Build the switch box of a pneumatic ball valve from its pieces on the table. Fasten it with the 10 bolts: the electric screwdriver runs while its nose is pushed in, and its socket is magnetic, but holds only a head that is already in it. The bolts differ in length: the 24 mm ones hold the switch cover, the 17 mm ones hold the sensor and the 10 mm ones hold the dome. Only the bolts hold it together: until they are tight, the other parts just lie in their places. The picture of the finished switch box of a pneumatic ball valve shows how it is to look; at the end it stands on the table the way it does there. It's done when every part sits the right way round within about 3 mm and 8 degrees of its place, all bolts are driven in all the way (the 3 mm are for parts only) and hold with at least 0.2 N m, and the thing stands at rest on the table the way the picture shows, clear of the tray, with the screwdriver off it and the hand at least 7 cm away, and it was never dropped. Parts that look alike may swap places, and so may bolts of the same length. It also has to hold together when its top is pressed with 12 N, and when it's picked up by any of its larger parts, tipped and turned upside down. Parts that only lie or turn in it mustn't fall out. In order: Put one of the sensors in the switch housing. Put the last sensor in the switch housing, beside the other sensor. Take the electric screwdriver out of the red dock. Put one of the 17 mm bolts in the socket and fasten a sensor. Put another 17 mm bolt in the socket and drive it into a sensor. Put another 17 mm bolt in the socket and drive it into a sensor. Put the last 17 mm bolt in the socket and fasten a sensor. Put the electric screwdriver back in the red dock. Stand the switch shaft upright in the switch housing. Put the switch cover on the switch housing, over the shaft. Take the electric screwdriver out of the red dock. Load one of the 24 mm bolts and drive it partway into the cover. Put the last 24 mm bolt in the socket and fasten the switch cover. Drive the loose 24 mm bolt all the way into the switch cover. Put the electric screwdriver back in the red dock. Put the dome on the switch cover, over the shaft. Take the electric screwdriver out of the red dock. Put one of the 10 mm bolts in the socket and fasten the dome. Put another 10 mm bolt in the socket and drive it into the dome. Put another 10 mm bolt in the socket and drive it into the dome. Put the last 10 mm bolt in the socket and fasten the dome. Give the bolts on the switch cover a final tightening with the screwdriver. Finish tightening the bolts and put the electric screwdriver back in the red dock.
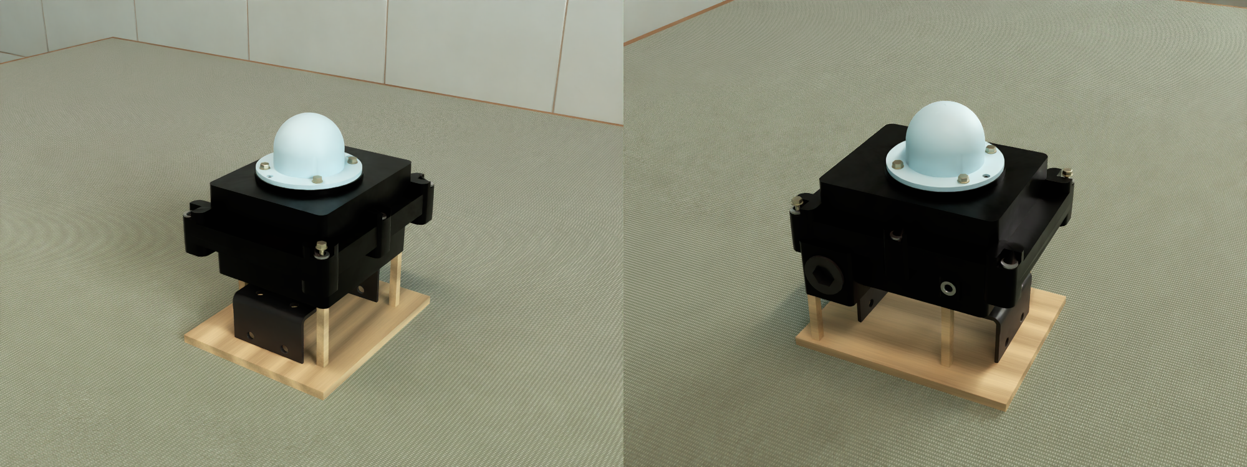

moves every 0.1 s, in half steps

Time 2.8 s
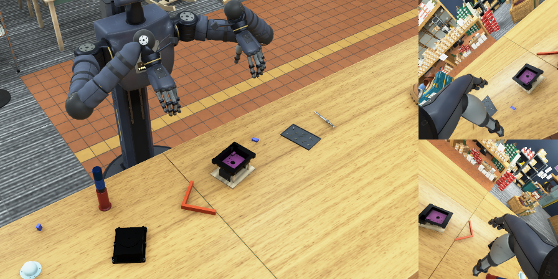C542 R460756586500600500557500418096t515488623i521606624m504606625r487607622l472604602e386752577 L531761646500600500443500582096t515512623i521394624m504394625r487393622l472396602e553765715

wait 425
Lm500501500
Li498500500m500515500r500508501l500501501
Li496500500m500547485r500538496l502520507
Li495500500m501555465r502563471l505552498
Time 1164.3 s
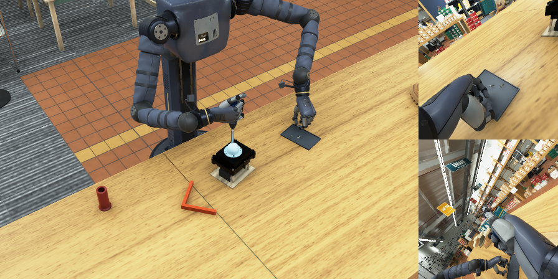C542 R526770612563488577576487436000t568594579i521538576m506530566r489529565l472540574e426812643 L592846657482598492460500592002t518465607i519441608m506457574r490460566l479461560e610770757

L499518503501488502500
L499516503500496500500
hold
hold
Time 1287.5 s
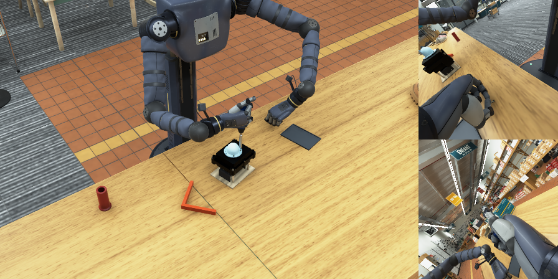C542 R532770607548489587586487451000t568594579i522537575m505529565r489528564l472540574e441807636 L566847666489598517591503542000t518459605i519446607m507455566r490459559l478460554e607771736

hold
hold
hold
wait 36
L499498503
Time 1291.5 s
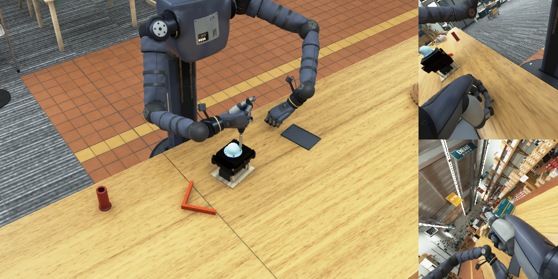C542 R532770607548489587586487451000t568594579i522537575m505529565r489528564l472540574e441807636 L566849666489598517591503542000t518459605i519447607m507455566r490459559l478460554e606772736

L496492502500504500500t500501500i500499500m500500502r500500501l501500501
L496486502500508500500t500504501i500497501m500502504r500502503l500500503
L496488500500516500500t500506501i499495501m500500504r501503504
L493498499501522502500m500500502r501502504l500500503
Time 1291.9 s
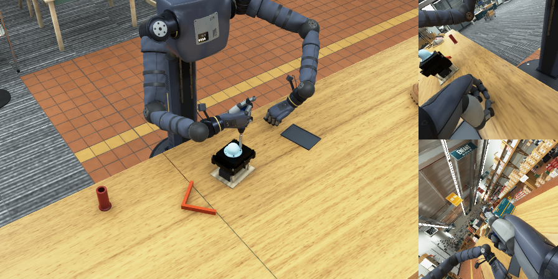C542 R532770607548489587586487451000t568594579i522537575m505529565r489528564l472540574e441807636 L566847666490598518593503536000t518462606i519444608m507457570r490461562l478460556e606771735

L495512498501516502500m500500502r500500502
L498520501500508500500i500499500m500500502r500498503l501501503
L501514502
Lm500500502r500499501l500501501
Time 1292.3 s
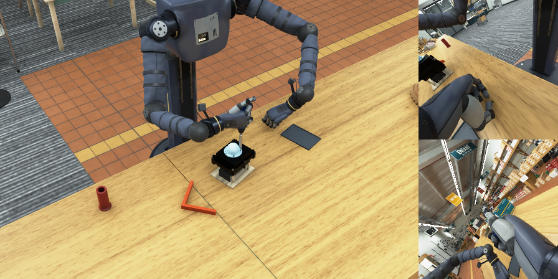C542 R532771607548489587586488451000t568594579i522537575m505529565r489528564l472540574e441807636 L565850666491598519596504528002t518465606i518441608m507456572r490460566l479461559e605773732

Lm499500502
hold
Lm500500501
Lm500500501
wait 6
L500502500
